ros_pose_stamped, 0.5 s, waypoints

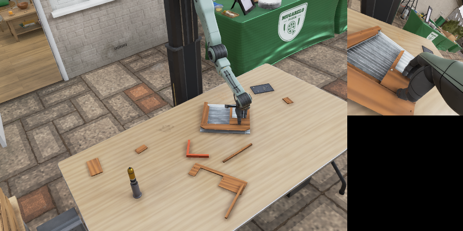R 486 -65 52, 2 -3 -100, -66 75 -4, 46, tips 19 21 148, 27 85 150, 5 89 150, -16 83 145. Base. Camera 1495 -1218 1331, -65 43 -63, 61 79 -10
pose: {position: {x: 0.4860, y: -0.0646, z: 0.0519}, orientation: {x: -0.352, y: 0.936, z: -0.018, w: 0.004}}
gripper: {position: 0.0463}
thumb: {thumb_x: 0.0194, thumb_y: 0.0214, thumb_z: 0.1484}
index: {index_x: 0.0269, index_y: 0.0848, index_z: 0.1495}
middle: {middle_x: 0.0053, middle_y: 0.0890, middle_z: 0.1496}
ring: {ring_x: -0.0160, ring_y: 0.0825, ring_z: 0.1451}
base: {forward: 0.0000, left: 0.0000, turn_left: 0.000}

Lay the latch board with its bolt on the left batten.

pose: {position: {x: 0.4859, y: -0.0647, z: 0.0498}, orientation: {x: -0.352, y: 0.936, z: -0.015, w: 0.008}}
gripper: {position: 0.0582}
thumb: {thumb_x: 0.0194, thumb_y: 0.0179, thumb_z: 0.1486}
index: {index_x: 0.0269, index_y: 0.0950, index_z: 0.1495}
middle: {middle_x: 0.0053, middle_y: 0.0947, middle_z: 0.1496}
ring: {ring_x: -0.0160, ring_y: 0.0940, ring_z: 0.1452}
base: {forward: 0.0002, left: 0.0000, turn_left: 0.000}
